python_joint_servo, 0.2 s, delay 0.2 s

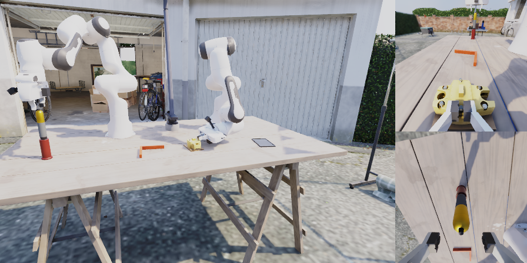R joints 19 -26 -68 141 -31 54 -108, 352 -710 258, 0 -1 -100, -99 16 -1, 60. L joints 44 34 -23 145 120 88 10, 414 60 58, 9 -98 -19, -100 -9 1, 6. Camera 1570 -379 448, -90 33 -28, 34 94 2
right.servo_j([0.330, -0.462, -1.181, 2.454, -0.537, 0.942, -1.884])
right.gripper.move(0.060)
left.servo_j([0.771, 0.592, -0.394, 2.528, 2.093, 1.533, 0.172])
left.gripper.move(0.006)

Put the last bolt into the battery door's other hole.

right.servo_j([0.427, -0.376, -1.314, 2.493, -0.512, 0.812, -1.908])
left.servo_j([0.770, 0.591, -0.395, 2.529, 2.091, 1.534, 0.171])
left.gripper.move(0.023)
